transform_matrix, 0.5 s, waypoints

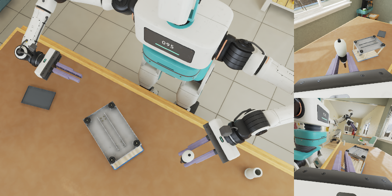R 369 -301 216, -9 99 -9, 100 9 0, 12. L 469 242 337, 63 -47 -62, -60 -80 0, 29. Base. Camera 624 176 1220, -30 -16 -94, -49 87 0
right matrix: -0.006 0.996 -0.089 0.369 0.093 0.089 0.992 -0.301 0.996 -0.002 -0.093 0.216; gripper: 0.012
left matrix: 0.497 -0.596 0.631 0.469 -0.371 -0.803 -0.466 0.242 0.784 -0.002 -0.621 0.337; gripper: 0.029
base: 0.000 0.000 0.000

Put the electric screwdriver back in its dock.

right matrix: -0.006 0.996 -0.090 0.369 0.093 0.091 0.992 -0.301 0.996 -0.003 -0.093 0.216
left matrix: 0.537 -0.497 0.681 0.391 -0.316 -0.868 -0.384 0.418 0.782 -0.009 -0.623 0.312; gripper: 0.019
